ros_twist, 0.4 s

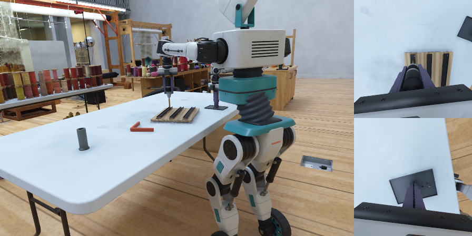R 518 -161 15, 0 0 -100, -100 -7 0, 2. L 621 168 144, 1 0 -100, -57 -82 0, 37. Base. Camera -877 878 409, 86 -44 -26, -47 -88 -5

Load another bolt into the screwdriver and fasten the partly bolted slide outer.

right_twist: {linear: {x: 0.001, y: 0.001, z: 0.051}, angular: {x: 0.01, y: 0.00, z: 0.03}}
right_gripper: {position: 0.000}
left_twist: {linear: {x: -0.003, y: -0.002, z: 0.038}, angular: {x: 0.00, y: 0.00, z: 0.00}}
left_gripper: {position: 0.010}
cmd_vel: {linear: {x: 0.000, y: 0.000}, angular: {z: 0.000}}
